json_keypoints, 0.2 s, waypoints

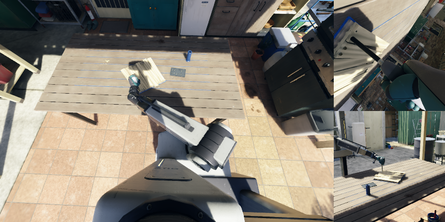R 580 413 149, 88 -46 -14, 44 88 -16, 0, tips 36 65 102, 19 31 74, 5 29 74, -8 26 70, -20 27 69. Base. Camera 7 174 884, 36 1 -93, 3 -100 0
{"arm": {"points": [474.7, 468.1, 165.9, 575.5, 403.9, 150.9, 584.3, 421.6, 147.7], "thumb": [36.0, 65.4, 101.5], "index": [19.2, 31.5, 74.0], "middle": [5.5, 29.0, 74.1], "ring": [-8.1, 25.7, 69.8], "little": [-19.7, 27.2, 69.2]}, "base": [0.0, 0.0, 0.000]}

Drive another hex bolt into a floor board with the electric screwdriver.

{"arm": {"points": [477.4, 466.4, 167.4, 577.5, 402.7, 147.0, 586.3, 420.5, 144.1], "thumb": [34.7, 68.4, 99.7], "index": [20.3, 30.5, 64.1], "middle": [5.7, 29.8, 68.4], "ring": [-8.3, 28.6, 52.3], "little": [-16.6, 27.2, 51.5]}, "base": [0.0, -0.1, -0.001]}
